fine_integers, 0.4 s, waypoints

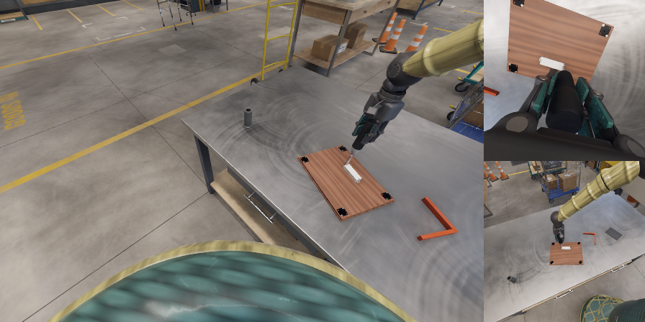R 715 -315 190, 0 0 -100, 87 50 0, 34. Camera 126 14 663, 63 12 -77, 19 -98 0
71530,-31502,19000,-15748,-27176,18,3421

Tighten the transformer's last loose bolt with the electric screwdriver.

71422,-31474,18861,-15780,-27236,4,2456
